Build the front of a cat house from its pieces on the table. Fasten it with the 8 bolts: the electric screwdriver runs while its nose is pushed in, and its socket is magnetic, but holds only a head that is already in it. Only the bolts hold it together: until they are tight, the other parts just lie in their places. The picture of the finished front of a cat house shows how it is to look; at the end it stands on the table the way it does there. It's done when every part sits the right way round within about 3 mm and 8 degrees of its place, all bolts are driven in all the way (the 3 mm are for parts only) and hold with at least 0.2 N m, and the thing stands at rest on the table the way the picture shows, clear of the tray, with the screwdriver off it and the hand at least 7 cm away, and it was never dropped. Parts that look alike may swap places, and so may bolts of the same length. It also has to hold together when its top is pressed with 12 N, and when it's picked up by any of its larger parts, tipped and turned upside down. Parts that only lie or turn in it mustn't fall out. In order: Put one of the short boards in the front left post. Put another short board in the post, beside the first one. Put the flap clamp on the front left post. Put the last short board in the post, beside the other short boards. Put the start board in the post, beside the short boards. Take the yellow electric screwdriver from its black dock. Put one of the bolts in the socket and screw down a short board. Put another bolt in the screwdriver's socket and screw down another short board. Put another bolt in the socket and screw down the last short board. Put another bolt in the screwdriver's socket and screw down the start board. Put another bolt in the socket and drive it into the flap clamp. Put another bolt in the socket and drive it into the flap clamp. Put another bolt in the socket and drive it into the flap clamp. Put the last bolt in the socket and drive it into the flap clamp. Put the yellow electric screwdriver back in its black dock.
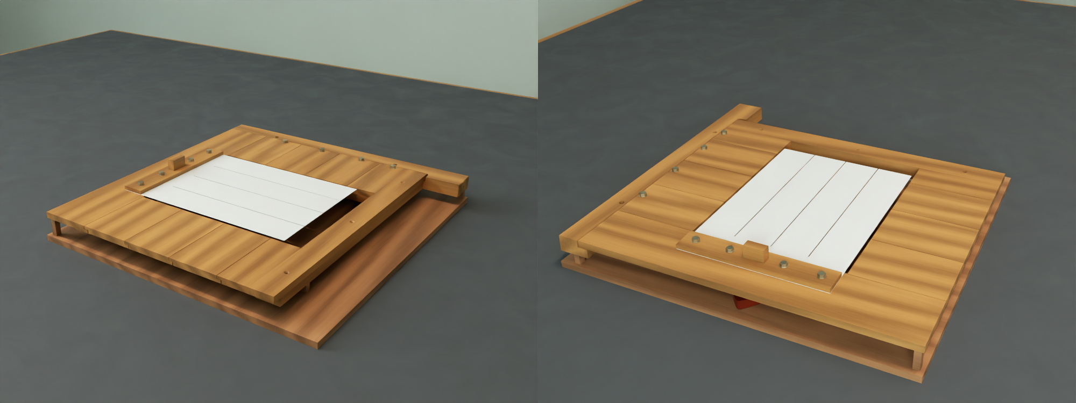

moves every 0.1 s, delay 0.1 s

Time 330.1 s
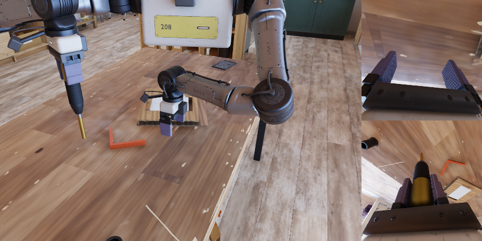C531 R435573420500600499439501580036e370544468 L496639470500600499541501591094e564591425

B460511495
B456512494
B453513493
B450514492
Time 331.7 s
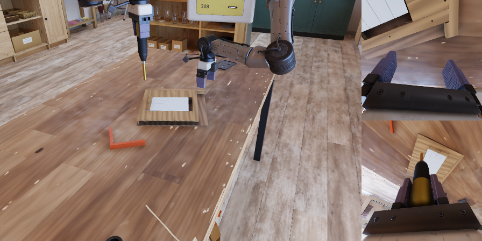C531 R467573528500600499448501585036e408544582 L533639571500600499551501586094e596591519

B428513490
B428512490
B429510490
B430510490
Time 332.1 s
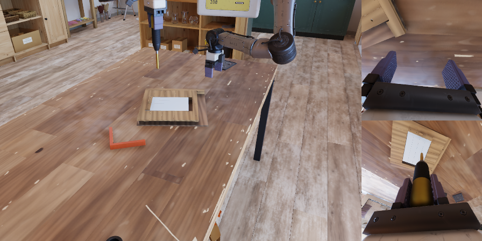C531 R477573561500600499451501587036e419544616 L545639602500600499553501585094e606591548

B432510490
B433509491
B435508491
B437507491
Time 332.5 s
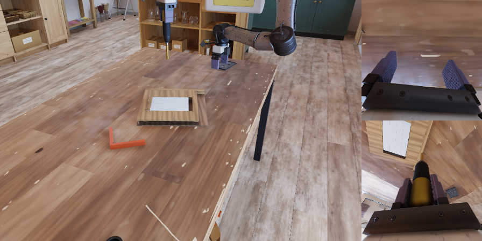C531 R487573591500600499453501588036e430544648 L555639630500600499556501583094e615591574

B440506491
B443506492
B447505493
B450504493
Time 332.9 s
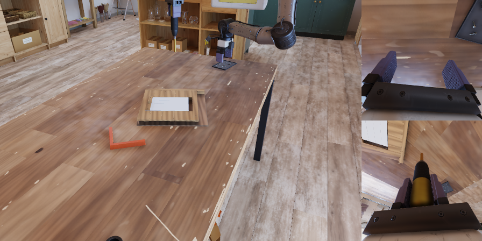C531 R495573616500600499456501590036e440544675 L564639654500600499558501582094e622591596

B454504493
B458503494
B461503495
B465503495
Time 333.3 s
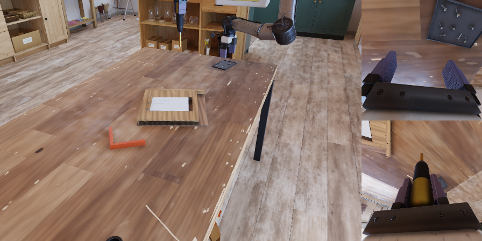C531 R500573636500600499457501590036e447544696 L570639672500600499559501581094e628591613

B470501496
B475501497
B480502497
B485501498
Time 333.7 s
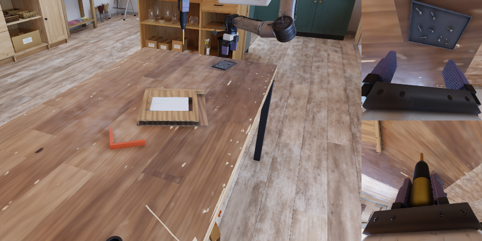C531 R504573648500600499458501591036e451544708 L574639683499600499560501580094e631591624

B489500498
B494500499
hold
hold
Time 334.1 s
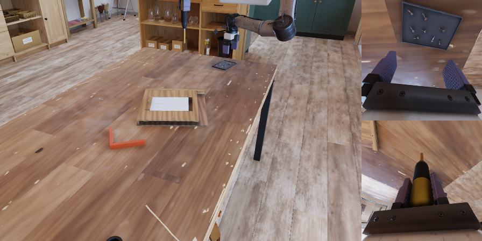C531 R505573651500600499459501591036e452544711 L575639686500600499560501580094e632591627

hold
hold
hold
hold
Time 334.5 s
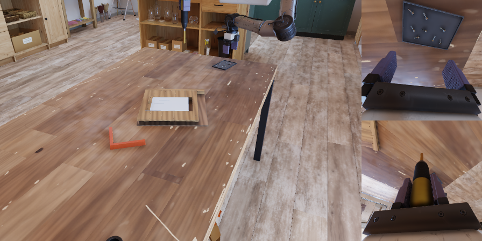C531 R505573651500600499459501591036e452544711 L575639686500600499560501580094e632591626

hold
hold
hold
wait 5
R500497508500501500500 L502500505500501500500
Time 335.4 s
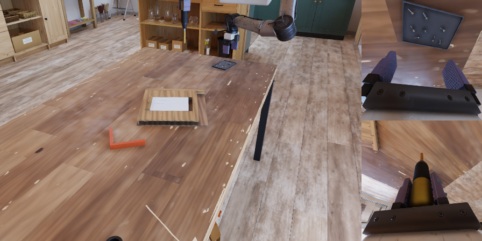C531 R505573651500600499459501591036e452544711 L575639686500600499560501580094e632591626

R501496517500502500500 L504500511
R501497515 L503500511500501500500
R500498506 L502500504
hold
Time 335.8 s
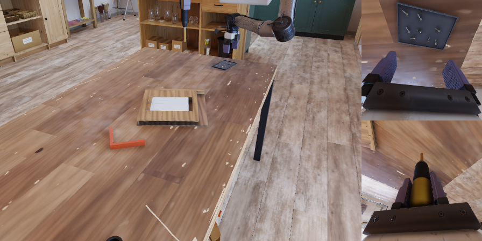C531 R505572656500600499460501592036e451543715 L577639690499600500562501579094e631592628

hold
hold
hold
R500499500
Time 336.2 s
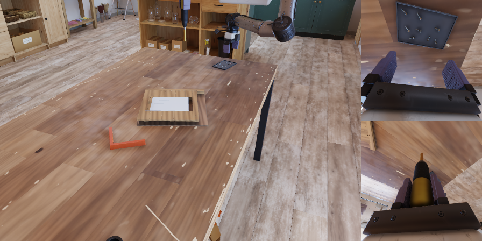C531 R505572656500600499460501592036e451543715 L577639689500600499562501579094e631592628

hold
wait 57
L499500500500500500460
L497502499501497501460
L494504498502491502460
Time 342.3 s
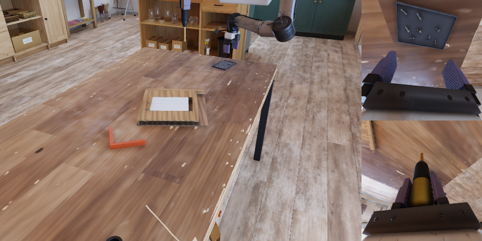C531 R505572656500600499460501592036e451543715 L577640689499600500561501579093e631592628

L489508497502482504460
L482513497503472506460
L477515495503466508460
L476516491502463509460
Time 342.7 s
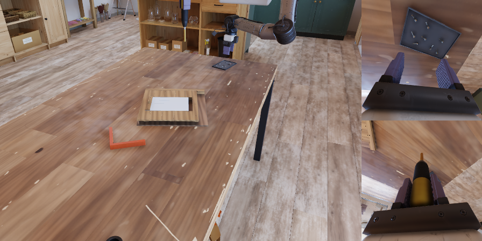C531 R505572656500600499460501592036e451543715 L570644688492600502532500595057e636600633

L477516491501464509460
L479516493500468508465
L484514495499476506500e501514516
L491512497499485504500
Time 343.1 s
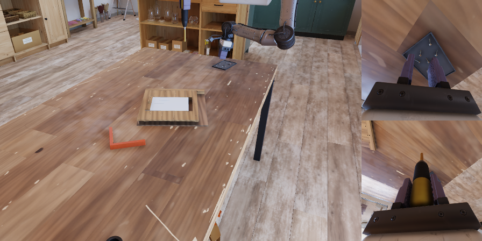C531 R505572656500600499460501592036e451543715 L561651684480598496482500598021e639608642

L495510497499493502500
L498510499
L499508500
L499506500
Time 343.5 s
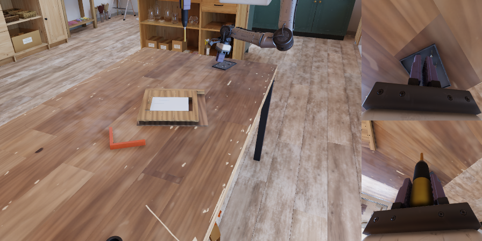C531 R505572656500600499460501592036e451543715 L559656684479597493472501596007e639610644

hold
L500501500
hold
hold
hold
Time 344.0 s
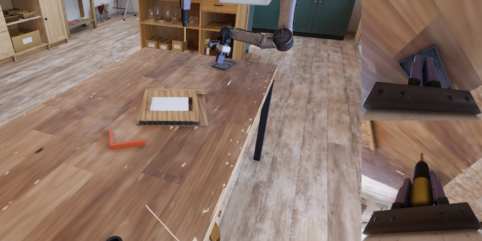C531 R505572656500600499460501592036e451543715 L559657684478597493473501596007e639610644

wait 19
L500502500500502500500
L500506500500505500500
L501510500500508500500
L501511500500510500500
L500510500500509501500
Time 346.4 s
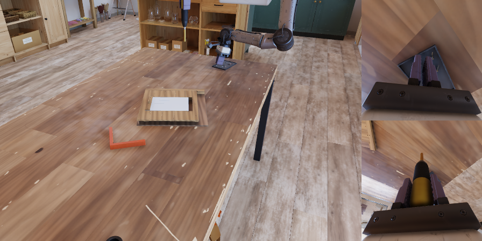C531 R505572656500600499460501592036e451543715 L559660684478597495482501598007e639610643

L500508500
L500505500
L500503501
L499502500
